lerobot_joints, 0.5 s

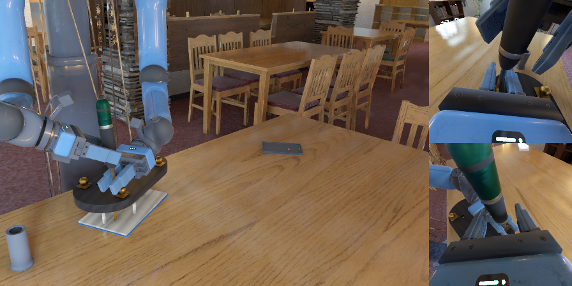R joints 14 9 94 65 -99 96, 512 -116 213, 16 88 -44, 99 -14 6, 62. L joints -25 5 79 69 -37 98, 528 -130 139, 47 -84 -28, -88 -47 -8, 23. Torso joints 724. Base. Camera 1291 -404 573, -74 55 -38, 58 81 3
{"right_j1.pos": 13.9, "right_j2.pos": 8.8, "right_j3.pos": 94.2, "right_j4.pos": 65.4, "right_j5.pos": -99.1, "right_j6.pos": 96.0, "right_grip.pos": 65, "left_j1.pos": -25.1, "left_j2.pos": 4.8, "left_j3.pos": 79.4, "left_j4.pos": 69.4, "left_j5.pos": -36.5, "left_j6.pos": 97.9, "left_grip.pos": 24, "t1.pos": 724.4, "forward.pos": 0.0, "left.pos": 0.0, "turn_left.pos": 0.0}

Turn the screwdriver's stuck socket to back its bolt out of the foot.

{"right_j1.pos": 14.2, "right_j2.pos": 8.9, "right_j3.pos": 93.8, "right_j4.pos": 66.1, "right_j5.pos": -99.3, "right_j6.pos": 96.0, "right_grip.pos": 65, "left_j1.pos": -19.5, "left_j2.pos": 12.6, "left_j3.pos": 70.4, "left_j4.pos": 72.8, "left_j5.pos": -59.0, "left_j6.pos": 87.4, "left_grip.pos": 24, "t1.pos": 724.4, "forward.pos": -0.1, "left.pos": -0.2, "turn_left.pos": 0.0}
